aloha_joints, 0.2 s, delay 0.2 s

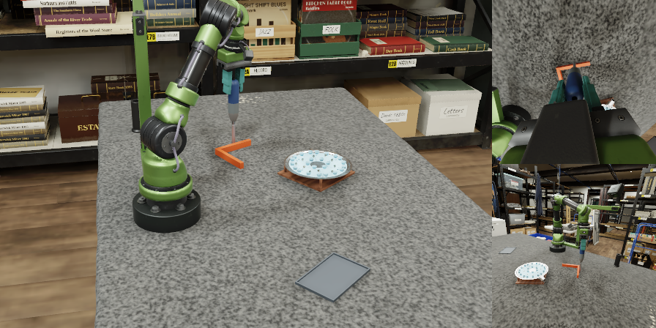R joints -22 30 48 86 -44 84 -68, 244 386 957, -4 7 -100, 90 43 0, 33. Camera -90 -1337 1534, 19 88 -43, 98 -21 1
[-0.387, 0.522, 0.840, 1.505, -0.765, 1.469, -1.186, 0.36]

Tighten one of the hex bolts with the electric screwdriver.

[-0.488, 0.553, 0.793, 1.439, -0.862, 1.566, -1.164, 0.00]
